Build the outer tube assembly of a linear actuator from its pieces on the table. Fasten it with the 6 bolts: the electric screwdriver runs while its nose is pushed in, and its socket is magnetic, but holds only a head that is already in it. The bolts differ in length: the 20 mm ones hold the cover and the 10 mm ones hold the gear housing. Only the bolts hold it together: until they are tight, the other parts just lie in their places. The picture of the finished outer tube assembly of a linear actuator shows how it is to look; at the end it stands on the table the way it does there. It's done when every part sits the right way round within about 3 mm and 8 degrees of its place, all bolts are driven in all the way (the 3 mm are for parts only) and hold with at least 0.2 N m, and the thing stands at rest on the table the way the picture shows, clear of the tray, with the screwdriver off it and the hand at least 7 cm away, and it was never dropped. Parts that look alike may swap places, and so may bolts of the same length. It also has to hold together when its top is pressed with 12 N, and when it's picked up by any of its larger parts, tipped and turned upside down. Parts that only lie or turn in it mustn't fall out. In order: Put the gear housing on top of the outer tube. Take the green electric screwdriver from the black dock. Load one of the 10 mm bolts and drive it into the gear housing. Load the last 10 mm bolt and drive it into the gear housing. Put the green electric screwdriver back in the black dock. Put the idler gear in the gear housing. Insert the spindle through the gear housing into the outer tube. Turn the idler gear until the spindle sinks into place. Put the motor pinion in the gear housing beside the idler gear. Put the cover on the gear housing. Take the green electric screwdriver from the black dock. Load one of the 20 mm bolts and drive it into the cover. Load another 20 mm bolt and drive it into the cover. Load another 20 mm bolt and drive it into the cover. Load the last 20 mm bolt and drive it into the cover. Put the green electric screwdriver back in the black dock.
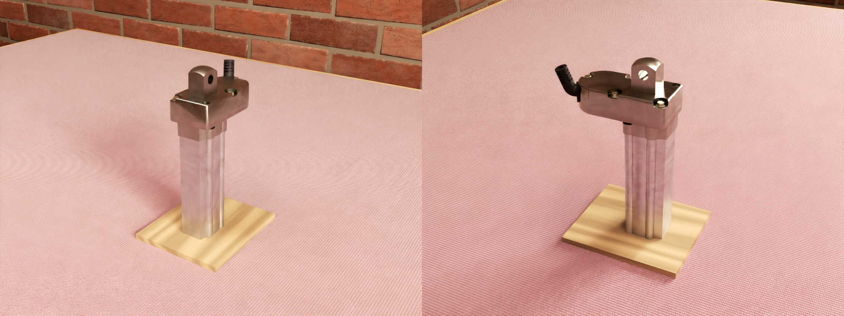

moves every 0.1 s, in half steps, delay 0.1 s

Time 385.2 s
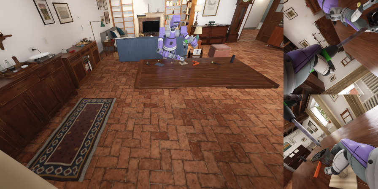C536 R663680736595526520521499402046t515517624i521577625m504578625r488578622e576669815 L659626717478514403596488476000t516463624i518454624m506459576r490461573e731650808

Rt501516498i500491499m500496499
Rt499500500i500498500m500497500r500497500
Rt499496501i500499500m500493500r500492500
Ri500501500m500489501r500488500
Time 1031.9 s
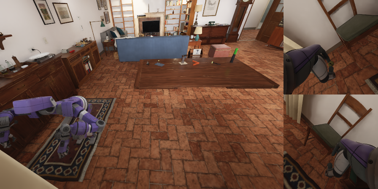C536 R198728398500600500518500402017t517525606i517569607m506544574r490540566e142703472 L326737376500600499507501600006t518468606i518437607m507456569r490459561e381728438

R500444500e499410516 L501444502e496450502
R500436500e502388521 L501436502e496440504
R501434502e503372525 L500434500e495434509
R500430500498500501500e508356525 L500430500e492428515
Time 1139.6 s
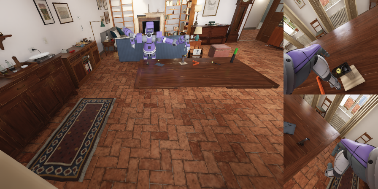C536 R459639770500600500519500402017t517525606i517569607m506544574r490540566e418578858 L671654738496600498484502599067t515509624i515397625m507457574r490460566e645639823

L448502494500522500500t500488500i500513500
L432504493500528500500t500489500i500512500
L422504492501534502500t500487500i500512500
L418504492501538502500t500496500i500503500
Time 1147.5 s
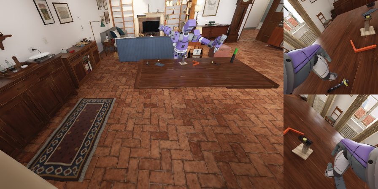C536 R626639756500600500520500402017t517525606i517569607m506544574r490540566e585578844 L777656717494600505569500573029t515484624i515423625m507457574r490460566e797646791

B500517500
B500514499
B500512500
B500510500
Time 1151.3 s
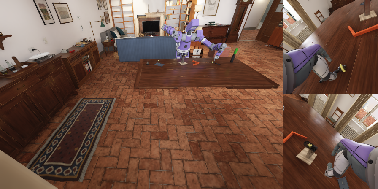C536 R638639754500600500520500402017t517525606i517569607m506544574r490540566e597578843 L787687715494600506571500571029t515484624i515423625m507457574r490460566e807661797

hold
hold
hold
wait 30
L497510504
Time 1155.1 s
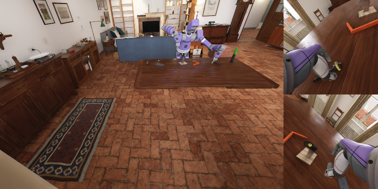C536 R638639754500600500520500402017t517525606i517569607m506544574r490540566e597578843 L785695717495600506570499571029t515484624i515423625m507457574r490460566e807664800

L496530504
L497518504
hold
hold
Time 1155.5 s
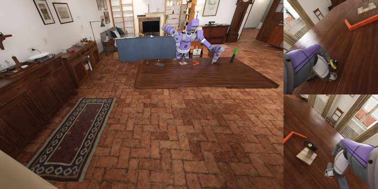C536 R638639754500600500520500402017t517525606i517569607m506544574r490540566e597578843 L784701718494600506570499571029t515484624i515423625m507457574r490460566e806667802

Lt500497500i500502500
Lt500495500i500504500
Lt500495500
Lt500495500i500504500
Lt500496500i500504500
Lt500496500i500504500
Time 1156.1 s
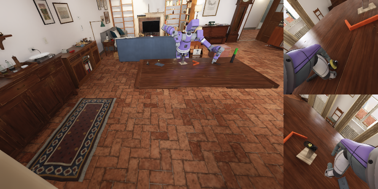C536 R638639754500600500520500402017t517525606i517569607m506544574r490540566e597578843 L784701718494600506570499571021t515477624i515427625m507457574r490460566e806667802

Lt500496500i500504500
Lt500496500i500504500
Lt500496500i500504500
Lt500495500i500505500
Lt500495500i500505500
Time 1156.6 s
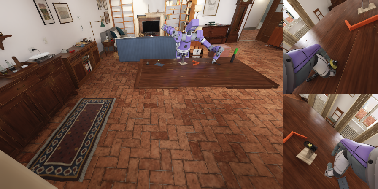C536 R638639754500600500520500402017t517525606i517569607m506544574r490540566e597578843 L784701718494600506570500571013t515472625i515431625m507457574r490460566e806667802

Lt500496500i500505500
Lt500495500i500506500
Lt500495500i501506500
Lt500497499i500505499
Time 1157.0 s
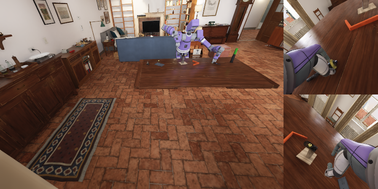C536 R638639754500600500520500402017t517525606i517569607m506544574r490540566e597578843 L784700718494600506570500571008t515468625i515434626m507457574r490460566e806667802

Lt501491497i502511497m500500499r500500498
Lt502484494i503518494m500500497r500500497
Lt502482493i503519493
Lt502482493i503519493m500500497r500500497
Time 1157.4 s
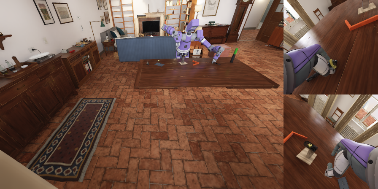C536 R638639754500600500520500402017t517525606i517569607m506544574r490540566e597578843 L784701718494600506570499571000t516463623i516441625m507457572r490460564e806667802

Lt500488496i501509497m500500497r500500497
Lm500500497
Lm500500497r500500497
Li502509497m500500497
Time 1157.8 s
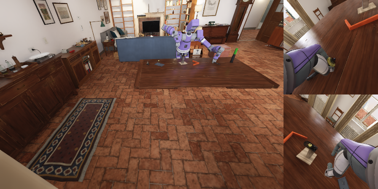C536 R638639754500600500520500402017t517525606i517569607m506544574r490540566e597578843 L784701718495600506570499571000t516459622i517445623m507456568r490460561e806667802

Lt501489496i502510497m500500497r500499497
Lm500500497
Lt501489496i501510496r500499498
Lt501488496m500499498r500499498
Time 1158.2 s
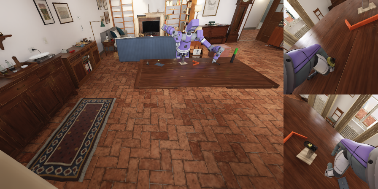C536 R638639754500600500520500402017t517525606i517569607m506544574r490540566e597578843 L784701718495600506570499571000t516458622i517446623m507456564r490459557e806667802

hold
Lr499499499
hold
Lt502488495r500499500
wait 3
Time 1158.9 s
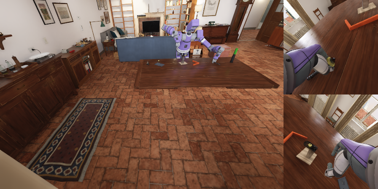C536 R638639754500600500520500402017t517525606i517569607m506544574r490540566e597578843 L784701718495600506570499571000t516458622i517446623m507455563r490457556e806667802

Lt502489496
hold
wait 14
Lt503488495
hold
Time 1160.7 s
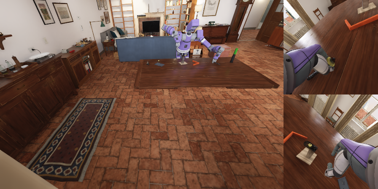C536 R638639754500600500520500402017t517525606i517569607m506544574r490540566e597578843 L784701718495600506570499571000t516458622i517446623m507455563r490457556e806667802

hold
hold
hold
hold
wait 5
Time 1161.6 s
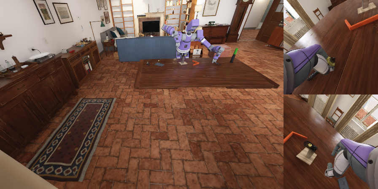C536 R638639754500600500520500402017t517525606i517569607m506544574r490540566e597578843 L784701718495600506570499571000t517458622i517446623m507455563r490457556e806667802

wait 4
Lt502489496
hold
hold
hold
Lt502488495i502509497
hold
hold
Li501510496
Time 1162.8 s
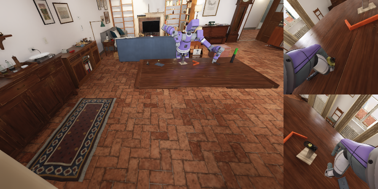C536 R638639754500600500520500402017t517525606i517569607m506544574r490540566e597578843 L784701718495600506570499571000t517457622i517445623m507455563r490457556e806667802

Lt501489496
hold
hold
hold
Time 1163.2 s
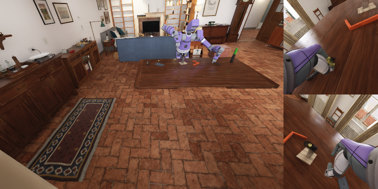C536 R638639754500600500520500402017t517525606i517569607m506544574r490540566e597578843 L784701718495600506570499571000t517457622i517446623m507455563r490457556e806667802

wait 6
Rt500499502i499502503
Rt501493510i498509512
Rt501481517i498523517
Rt500471515i499530512 Lt502488495
Rt498472507i500524504
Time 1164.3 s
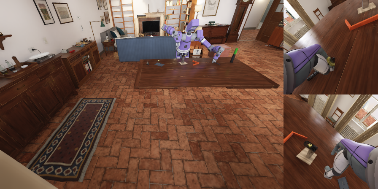C536 R638639754500600500520500402038t518512620i514587623m506544574r490540566e597578843 L784701718495600506570499571000t517457622i517446623m507455563r490457556e806667802

Rt499482500i501512499
Rt498492499i501504499
hold
Rt499498500i500503499
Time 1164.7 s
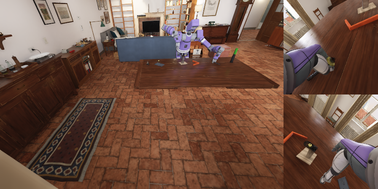C536 R638639754500600500520500402069t516489623i515602625m506544574r490540566e597578843 L784701718495600506570499571000t517457622i517445623m507455563r490457556e806667802

hold
hold
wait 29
Rt500505502i500497501 L500496500t502490496i501509497
R496498504497500495500t500510501i500492501 L500480500t502491497i501508498
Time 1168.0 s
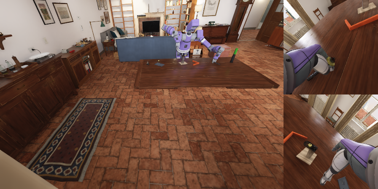C536 R638639754500600500520500402071t515487623i515604624m506544574r490540566e597578843 L784701718495600506570499571000t517457622i517445623m507455563r490457556e806667802

R493496508492500488500t500513501i500488501 L500460500t501492497i501507498
R487492513488500479500t499512500i499490500 L494436501501500502500
R484490517482502473500t499512500 L483418502503500505500t501492497
R482490518480502469500t500512500i500493499e460594555 L458422505509496513500
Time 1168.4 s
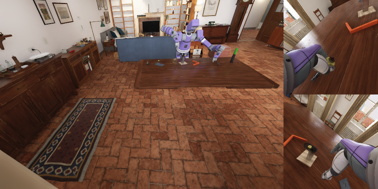C536 R637638755509599495519493402052t516501624i515591626m506544574r490540566e592585848 L784693718494600507570500571000t517458622i516445624m507455563r490457556e807664801

R486492518480500469500t500513500i500490500e479566557 L433436509514494520500i501507498
R486492518480500468500t500504500i500489500 L417448512517492525500t501493497i501506498
R483490520480500468500t500503500i500496500 L411454515515492526500
R480490519482496469500t500502500i500496500 L408458517518492527500
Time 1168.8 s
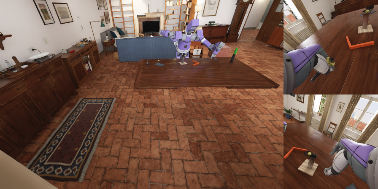C536 R635636759531593480515475404033t515514624i515581626m506544574r490540566e586600860 L771679720481597514567503574000t517458622i516444624m507455563r490457556e804662796

R480492514483492470500 L408460517518492527500t500493498
R486494507486480480500t500499500 L407462515518492527500
R493494499491470491500t501505499i501493499m500500499r500500499 L407462515516492528500
R498494492496466502500t500510499i501488498m500500497r500500497 L407462515516492528500
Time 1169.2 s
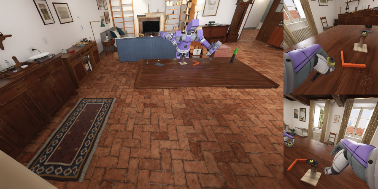C536 R632633761551582472515460410030t515515624i515578626m506544574r490540566e586609868 L750670724461589524561506579000t517458622i516445624m507455563r490457556e797666792

R501496488498464510500t500513498i501488498 L407462515518492527500
R505496487500464513500t499498501i499505501m500500501r500500501 L407462515518492527500
R505496487501464515500t500493501 L410462516518492527500
R505496487501464515500i499509501 L408462517518492527500
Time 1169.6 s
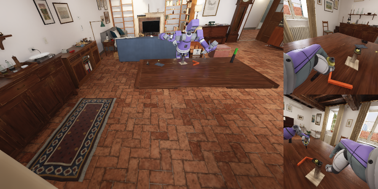C536 R632632760553584484540460418016t515525623i516568624m506543572r490540564e583616857 L729661727443576531555508583000t517458623i516445624m507455563r490457556e789669789

R505496487501464515500r500500501 L408462517516492528500
R514490482501466515500 L408462517516492528500
R524484477500468518500 L408462517516492528500
R538476468500468522500 L404462518518492527500
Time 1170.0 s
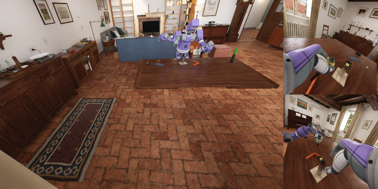C536 R633631757545589498564466431028t515517624i515577625m506543574r490540566e583623841 L709652730427558536548507587000t517458623i516445624m507455562r490457556e778673788

R549468460497470526500 L404464518518492527500e450516502
R564460453495474527500 L406464517516490528500e473506500
R575454448493478530500e554466384 L406464517516490528500e490496494
R580450445493480530500 L408464517518492527500e493490490
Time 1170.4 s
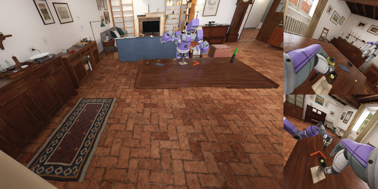C536 R643625749529596504582477448028t515517624i515577625m506544574r490540566e590625816 L688643734415538537542505591000t517458623i516445624m507455562r490457556e768676787

R579454448493480530500e571440405 L410466516518492527500e489488487
R574472450492480529500 L410472516515490526500e487488487
R566488454493484526500 L415482517514490524500e485488487
R540514469495490516500 L445506511511494517500e497494495
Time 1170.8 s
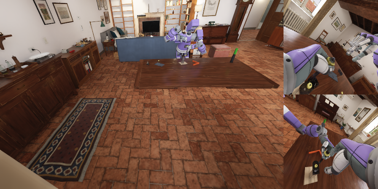C536 R658617738507600502592495462028t515517624i515577625m506544574r490540566e605614795 L667635737408516535536502593000t516458623i516445624m507455562r490457556e766673785

R513532489 L479526503
R499528498 L495524498
hold
L500502500
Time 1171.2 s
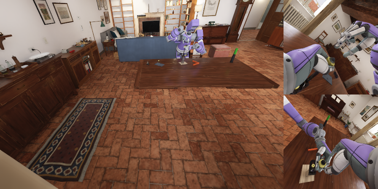C536 R663621734499600500594501466028t515517624i515577625m506544574r490540566e609613791 L660638738406507533533500594000t516458623i516445624m507455562r490457556e765674785

hold
hold
hold
hold
hold
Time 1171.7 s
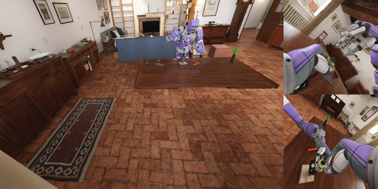C536 R663621734500600500594500466028t515517624i515577625m506544574r490540566e609614791 L660638738406507533533500594000t516458623i516445624m507455562r490457556e765674785

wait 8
Lt502493497
hold
hold
Lt501493498
hold
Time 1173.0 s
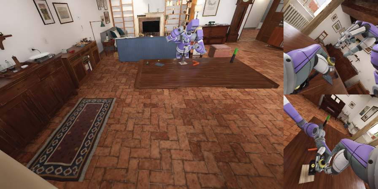C536 R663621734500600500594500466028t515517624i515577625m506544574r490540566e609614791 L660638738406507533533500594000t517458622i516445624m507455562r490457556e765674785

hold
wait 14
Lt500493498i501507498
hold
hold
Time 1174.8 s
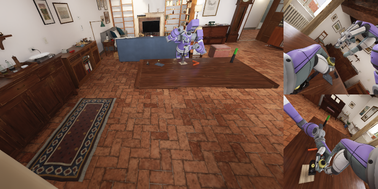C536 R663621734500600500594500466028t515517624i515577625m506544574r490540566e609614791 L660638738406507533533500594000t517458623i516445624m507455562r490457556e765674785

hold
Lt501492497
hold
hold
hold
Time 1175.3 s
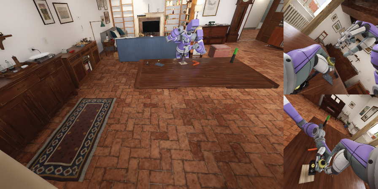C536 R663621734500600500594500466028t515517624i515577625m506544574r490540566e609614791 L660638738406507533533500594000t516457623i516445624m507455562r490457556e765674785

hold
hold
hold
hold
hold
hold
hold
hold
Li501508497
hold
hold
Li501507498
hold
hold
Li501508497
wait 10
L501500502498500496500
